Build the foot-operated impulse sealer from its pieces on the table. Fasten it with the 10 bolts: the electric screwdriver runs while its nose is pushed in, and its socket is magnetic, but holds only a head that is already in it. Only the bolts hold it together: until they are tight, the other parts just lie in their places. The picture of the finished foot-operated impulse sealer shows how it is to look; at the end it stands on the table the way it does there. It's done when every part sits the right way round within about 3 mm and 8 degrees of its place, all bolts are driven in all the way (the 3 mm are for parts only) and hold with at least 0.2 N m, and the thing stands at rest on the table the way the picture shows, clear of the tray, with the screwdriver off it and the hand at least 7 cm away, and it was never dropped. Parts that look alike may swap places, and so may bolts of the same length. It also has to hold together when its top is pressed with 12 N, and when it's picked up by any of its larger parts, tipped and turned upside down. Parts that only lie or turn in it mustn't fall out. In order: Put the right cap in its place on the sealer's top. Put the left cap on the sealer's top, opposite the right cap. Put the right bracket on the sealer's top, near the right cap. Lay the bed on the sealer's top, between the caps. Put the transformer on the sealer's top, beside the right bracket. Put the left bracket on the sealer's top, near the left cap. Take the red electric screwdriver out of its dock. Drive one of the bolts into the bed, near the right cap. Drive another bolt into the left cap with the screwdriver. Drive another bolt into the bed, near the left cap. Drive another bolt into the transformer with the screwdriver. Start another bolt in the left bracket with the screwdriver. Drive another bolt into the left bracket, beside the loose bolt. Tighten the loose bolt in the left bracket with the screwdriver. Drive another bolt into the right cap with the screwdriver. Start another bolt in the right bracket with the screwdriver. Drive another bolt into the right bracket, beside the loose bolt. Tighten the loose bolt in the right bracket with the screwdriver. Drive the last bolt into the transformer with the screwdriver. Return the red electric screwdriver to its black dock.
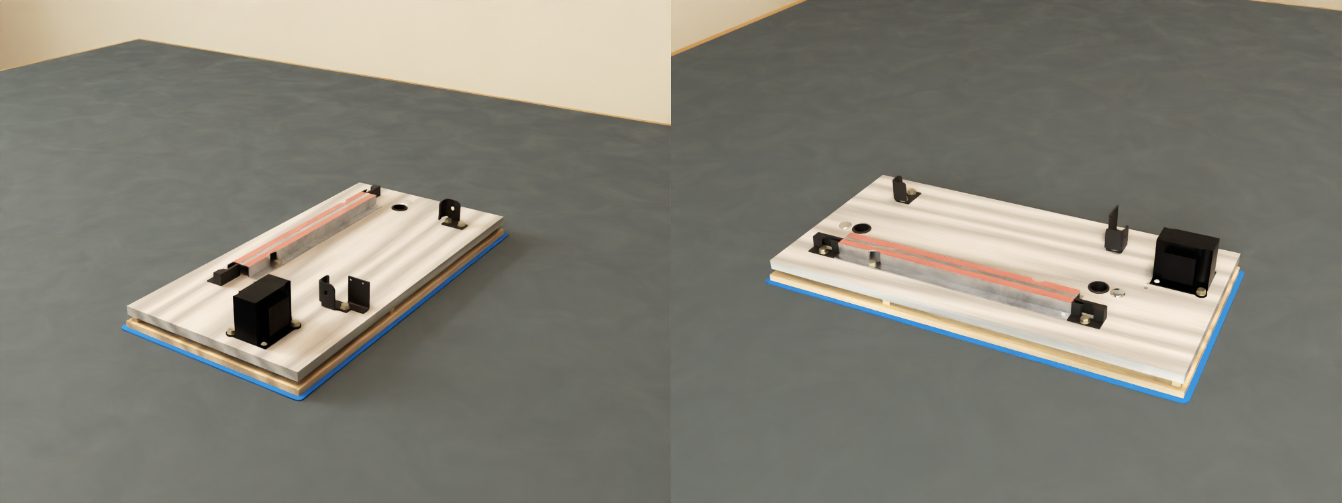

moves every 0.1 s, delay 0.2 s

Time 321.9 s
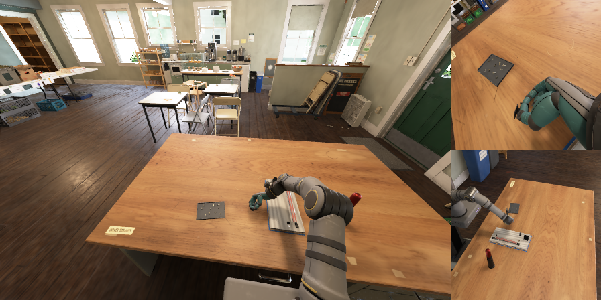C536 R535670357447545428464565567000t515534591i516544592m506537556e566589309

R520491494471506475500
R519491494473506473500t500502499
R519492494475507472500
R519492494477507470500
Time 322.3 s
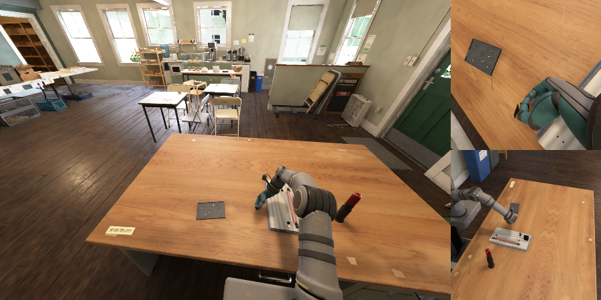C536 R542667354452532418490590542000t515534590i516544592m506537556e560591312

R519494494479507469500
R518495494481507468500
R517498494483508466500
R517500494485508465500
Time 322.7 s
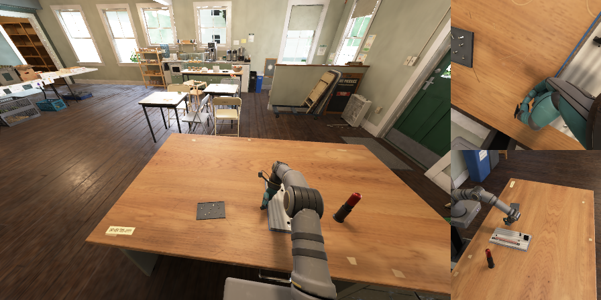C536 R547665353455529416518596523000t515534590i516544592m506537556e555594314

R517502494487508464500
R517503494490508464500
R517503494492508464500
R516504495494507463500
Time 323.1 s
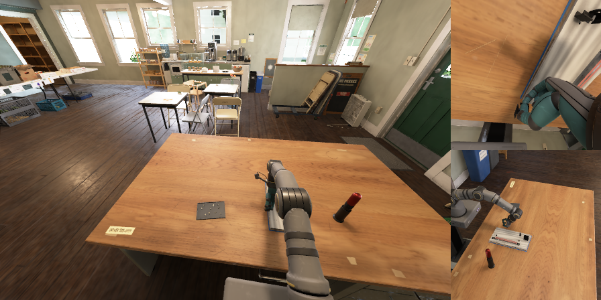C536 R552666351459532415552585507000t515534590i516544592m506537556e549597316

R516504494495507463500
R515504494497507463500
R514504494499507462500
R514504494501507462500
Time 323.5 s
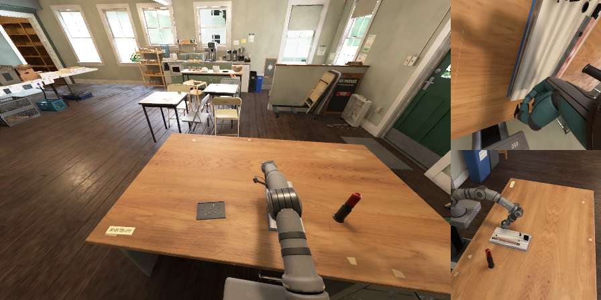C536 R557667349466542416580560497000t515534590i516544592m506537556e543599317

R513504494503506462500
R513505494505506462500
R512505494506505464500
R511506495506504467500
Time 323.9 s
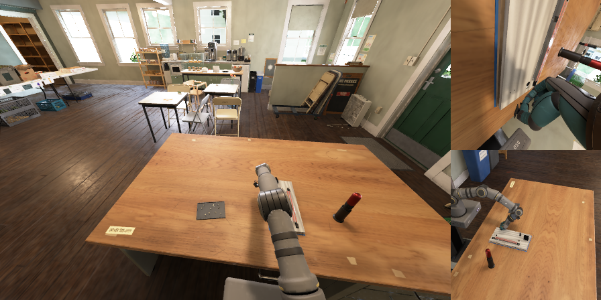C536 R562669348479555419596525491000t515534590i516544592m506537556e537601316

R510507496506504472500
R508508497505503477500
R507508497505502483500
R505509498503501488500
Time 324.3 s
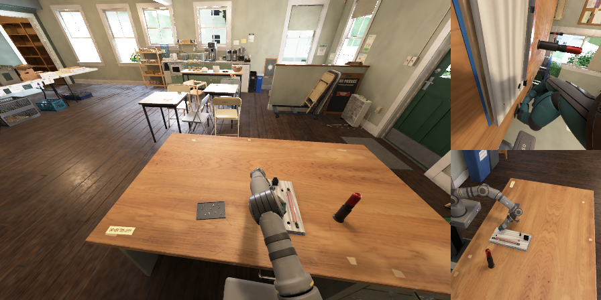C536 R565671347494564423599495487000t515534590i516544592m506537556e531603316

R504509498502500492500
R502509499
hold
hold
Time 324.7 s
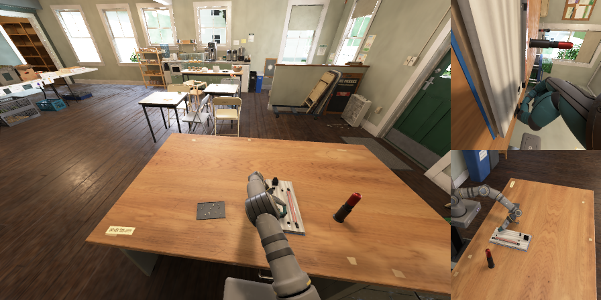C536 R566674346500566425598484486000t515534590i516544592m506537556e529606316

hold
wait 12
R501502500
R500504500
R500505500
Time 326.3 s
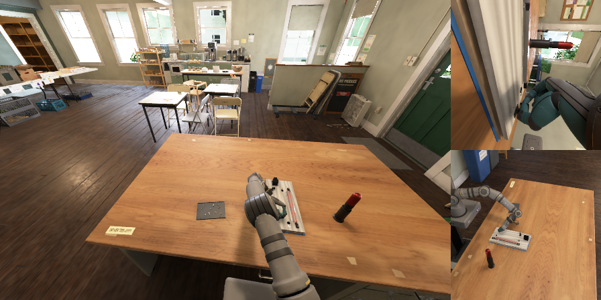C536 R566675346501566425598483487000t515534590i516544592m506537556e529606316

hold
hold
hold
hold
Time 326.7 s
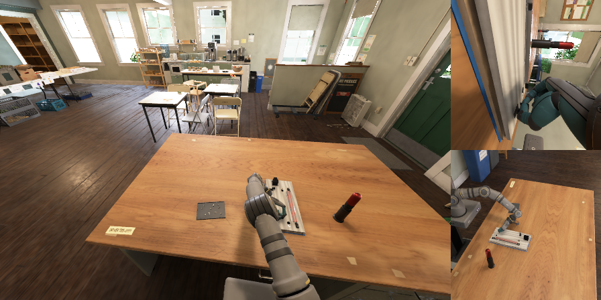C536 R566676346501566425598483487000t515534590i516544592m506537556e529607316

hold
hold
hold
hold
Rt500502499
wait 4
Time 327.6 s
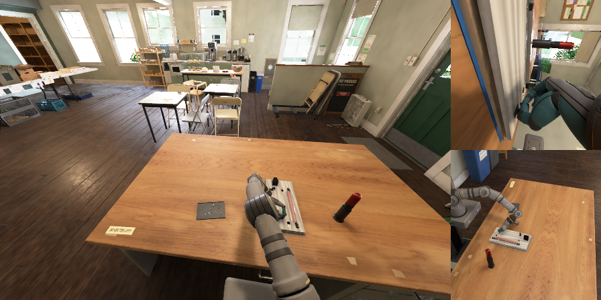C536 R566676346501566425598483487000t515534590i516544592m506537556e529607316

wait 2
Rt500501499i500499499
Rt501500500i500499500
Rt500499500i500501500
Rt500498500i500502500
Rt500497500i500504500m500500501
Rt500495500i499506500m500500503
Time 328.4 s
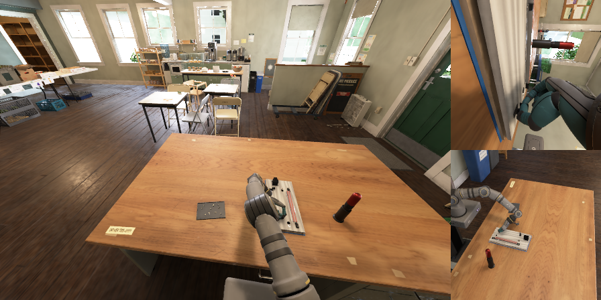C536 R566676346501566425598483487000t515533591i516545592m506537556e529607316

Rm500500504
Rm500500504
hold
hold
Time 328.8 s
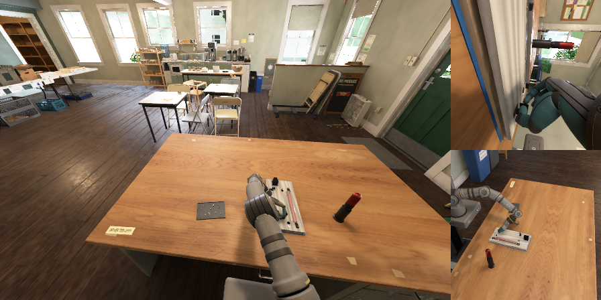C536 R566676346501566425598483487003t515528590i515550592m506536561e529607316

R501498501m499500501
R501495503
R501490506
R501484509
R501478510
R501473509
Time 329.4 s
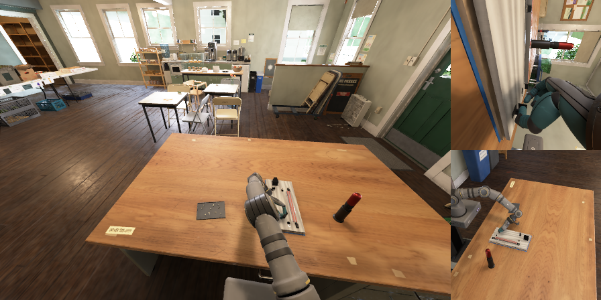C536 R566675347501566425598483487003t515528591i515551592m505536562e530607317

R501475506500501500500
R501482504
hold
hold
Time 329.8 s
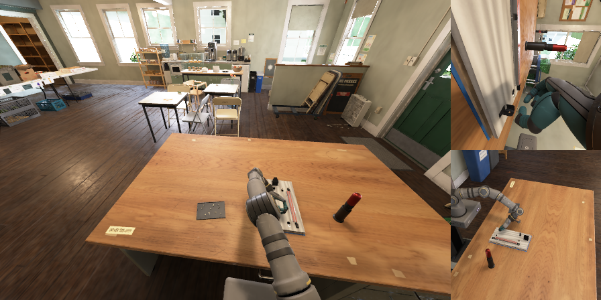C536 R566668350501567425598483486003t515528591i515551592m505536562e531605316

hold
hold
hold
hold
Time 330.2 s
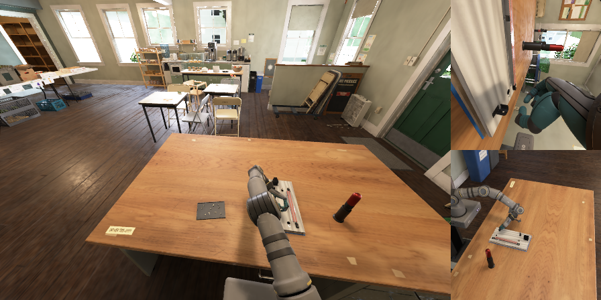C536 R566666350500566425598483486003t515528591i515551592m505536562e531605316

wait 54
Rt500499502i500502503m500500502
Rt500491509i498512510m500501512
Rt500477514i498525513m499514531
Rt501467511i502530509m498541540
Rt500473504i503523502m498550529
Rt498484499m500540511
Rt498492498i503507498
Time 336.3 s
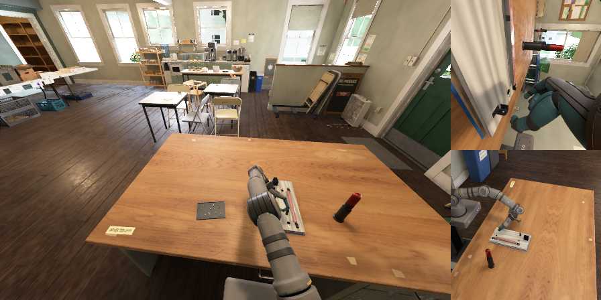C536 R566666350500566425598483486056t515501605i514580606m503560601e531605316

Rt498496499i502504499m501507499
hold
Rm500501500
hold
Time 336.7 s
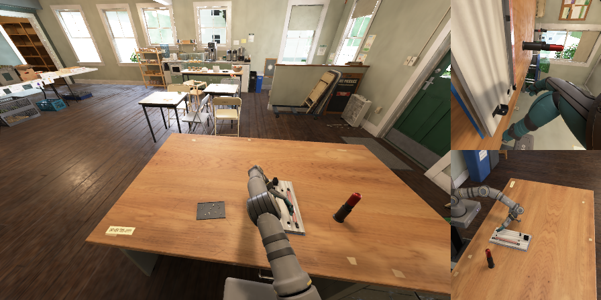C536 R566666350500566425598483486081t513490603i518589604m504589605e531605316

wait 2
R501499500t500501500i500499500m500499500
R504495500500498501500
R509489501499497501500t500503501i500497501m500497500
R518481503497494501500m500497500
R528475505494491501500t500506501i500494501
R540468507491487502500t500504501i500497501
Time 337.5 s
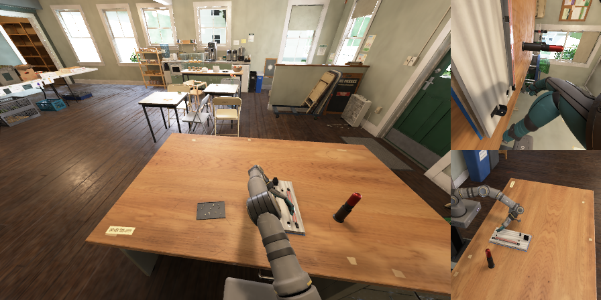C536 R568665350501566425598484487081t513491604i518587605m504588605e531603316

R549464508489483502500t500509502i500494502m500497501
R556460509487481503500t500518502i500488502m500493501
R559459509486479503500t501523501i500484501m500491500
R562459509485479502500t501526499i499484500m500491500
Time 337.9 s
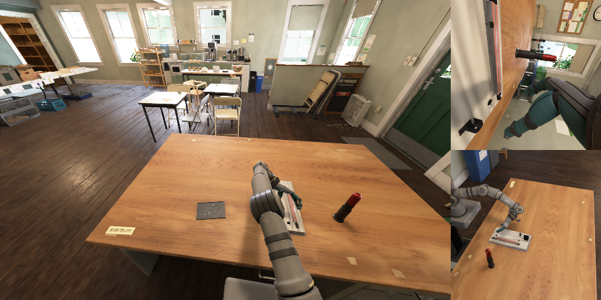C536 R579656352510560420599485502072t513499606i518582606m504585605e534600316

R563461509484479502500t501524495i499485498m500491499
R563463509483479501500t499489498i500500498m500494500
R564464509482479501500t499480499i501510499m500499500
R563467509482479500500t499476500i501516499m500504500
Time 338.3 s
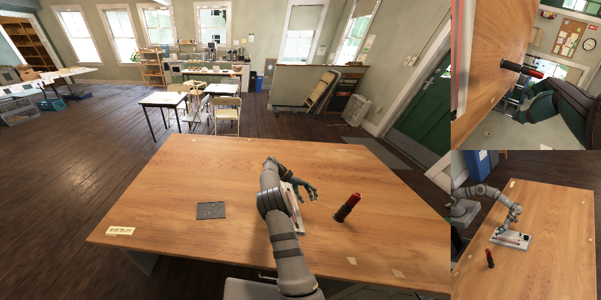C536 R598643355526547416597490524027t514528604i517561606m504573605e539596316

R563470509482479500500
R562479509481480499500
R560492509481481499500
R553516507483484498500
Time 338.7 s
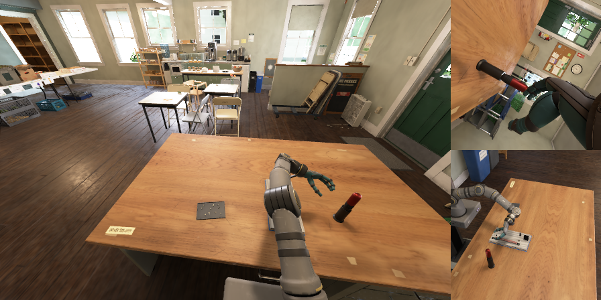C536 R617633358543532416589497545060t513504604i518576605m504576605e545595315

R546539505486487498500
R540553495489490498500
R539556484492492499500
R536544473
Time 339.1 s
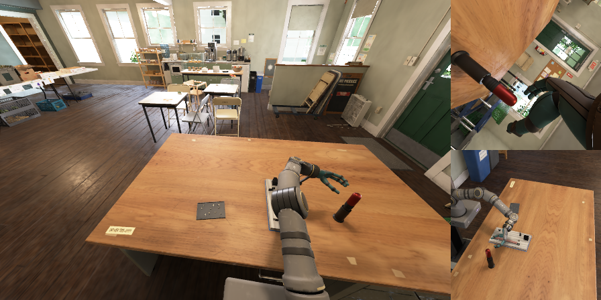C536 R634639360558515420581505559062t513502604i518577605m504576605e550602317

R533530467
R527517468
R521509473
R515504481
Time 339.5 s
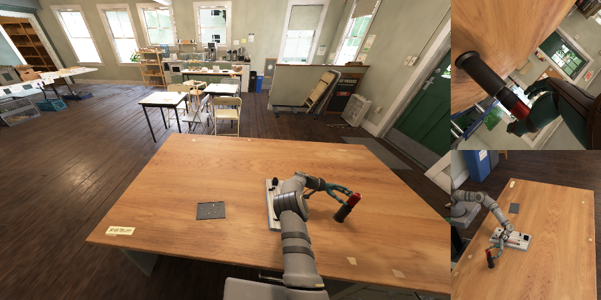C536 R643649353561512422578507562062t513502604i518577605m504576605e552605317

R510502487500500500500
hold
hold
hold
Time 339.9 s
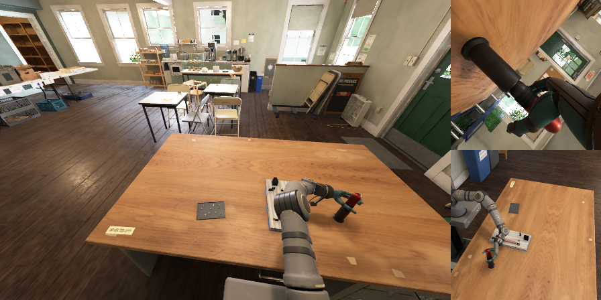C536 R648651347561512422578508562062t513502604i518577605m504576605e552603317

hold
R501500500
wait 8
R501500498
R504501494
R507501491
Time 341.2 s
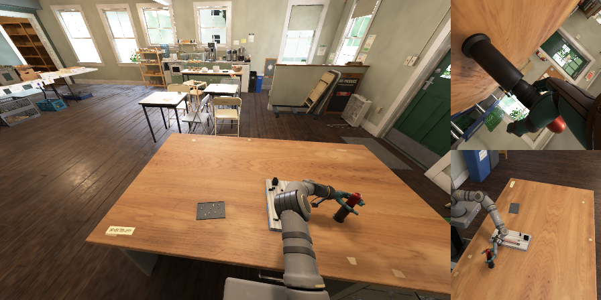C536 R649651347561512422578507562062t513502604i518577605m504576605e552603317

R509501490
R509501490
R507501492
R506501494
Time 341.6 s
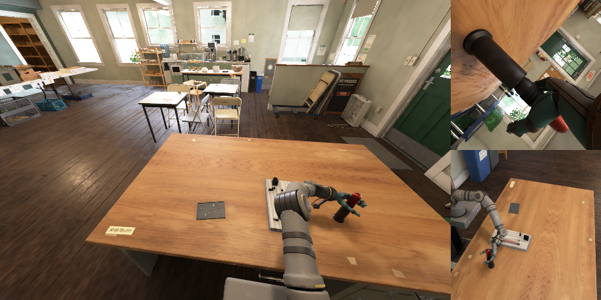C536 R650652345561511422578508562062t513502604i518577605m504576605e553603317

hold
hold
hold
hold
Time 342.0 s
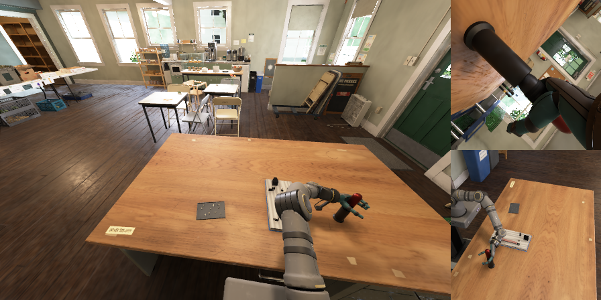C536 R652652343561512422578507562062t513502604i518577605m504576605e553603317

hold
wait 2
Rt501503501i500491500m500498500
Rt507512500i500473492m500481494
Rt511535494i499457466m500463477
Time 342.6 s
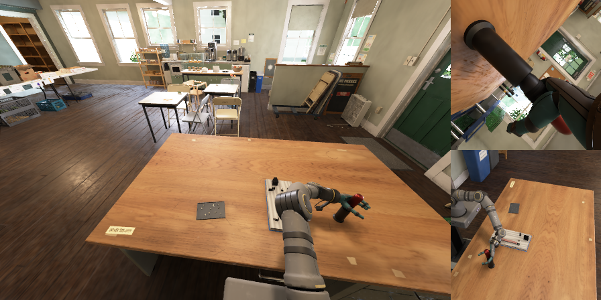C536 R652652343561512422578507562060t513503604i518575605m504576605e553603317

Rt513545485i499469452m501462459
Rt508537483i499488459m500478460
Rt505520488i500501480m500493472
Rt501511491i501503486
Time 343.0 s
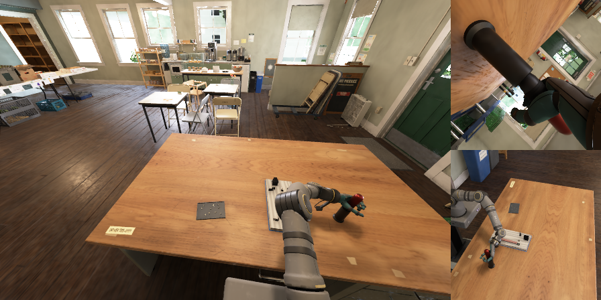C536 R652652343561512422578508562000t526544594i517533567m504534568e553603317

Rt502510492i501504485m500501486
Rt501508493i501505484m501502486
Rt501510492i501506484m501503485
Ri501505485m501503484
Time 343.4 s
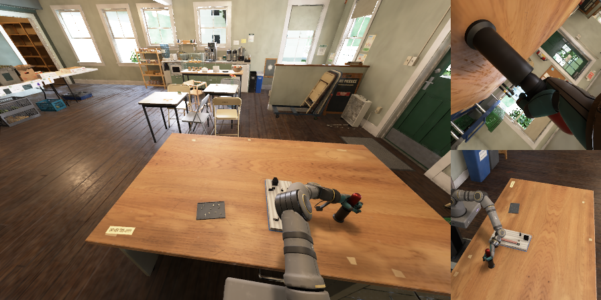C536 R652652343562512422578508563000t528550588i517532566m504532565e553603317

Ri501506485m500504484
Rt500507496i501507483m500505483
Rm500506483
Rt500507496m500507482
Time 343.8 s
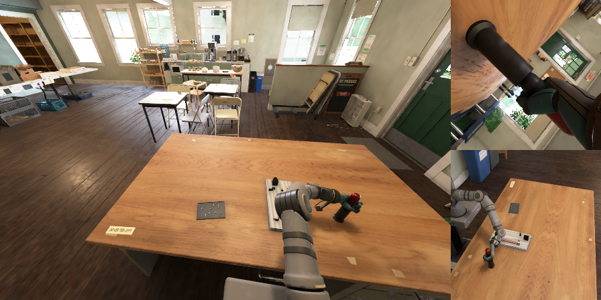C536 R652652343562512422577508563000t529552586i517532565m505531564e553602317

Rm500508483
R501497500t500508495i500506482m500508481
R501491500m501508482
R500482500t499509495m501507481
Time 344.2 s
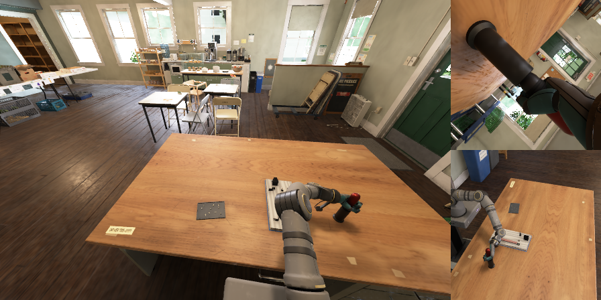C536 R652652343562512422577508563000t529552586i517531565m504531564e553602317

R499472499i501507482
R498462499t499509494i501506481
R498453499t499510494m500508481
R498446499
